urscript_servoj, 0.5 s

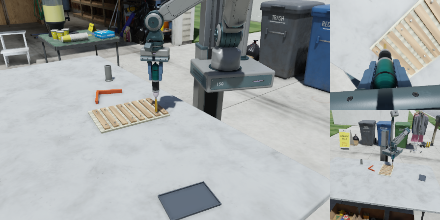R joints 10 44 -71 116 50 59 94, 261 -392 182, 0 0 -100, -36 -93 0, 30. Torso joints 510. Base. Camera 1304 -560 556, -88 17 -44, 20 98 0
servoj([0.1807, 0.7625, -1.2398, 2.0239, 0.8719, 1.0237, 1.6456])
rq_move(186)
set_torso([0.510])
set_base([0.000, 0.000, 0.0000])

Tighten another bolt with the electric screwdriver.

servoj([0.1973, 0.7765, -1.2164, 2.0261, 0.8906, 1.0077, 1.6348])
rq_move(255)
set_base([0.000, 0.000, 0.0001])
